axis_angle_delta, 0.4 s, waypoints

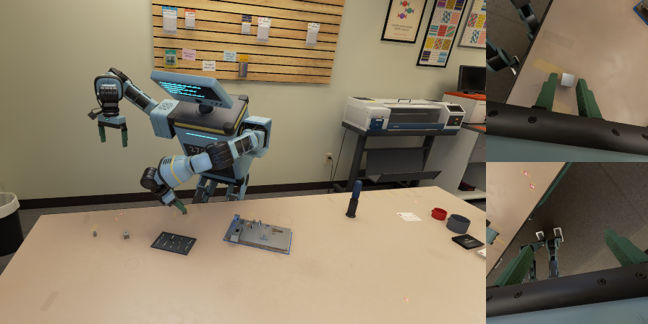R 415 -311 291, 0 0 -100, 0 -100 0, 110. L 395 25 35, -44 45 -78, 71 70 0, 30. Base. Camera 1358 619 731, -88 -29 -38, -34 94 7

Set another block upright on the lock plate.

left position: 0.1 0.1 -1.2; rotation: -0.53 -0.76 0.38 0.1
base: 0.0 0.0 0.0
